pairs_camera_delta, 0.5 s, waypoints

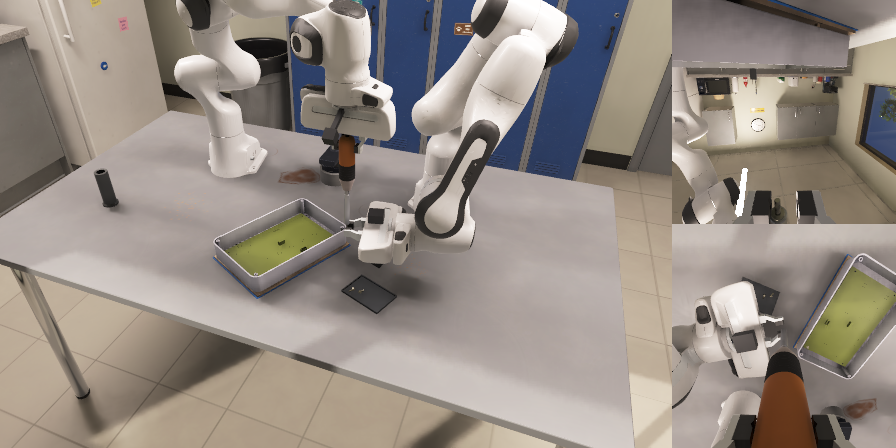R 24 -169 1087, 1 80 60, -93 -21 30, 36. L 35 11 1215, -98 -7 20, -20 58 -79, 17. Camera 880, -1 -81 -59

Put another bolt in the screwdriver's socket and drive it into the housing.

R: position x=-44 y=-30 z=-11 rotation rx=-0.6 ry=+0.0 rz=+0.1 grip=-36 | L: position x=-14 y=+9 z=-16 rotation rx=+0.5 ry=+0.7 rz=-1.1 grip=+1
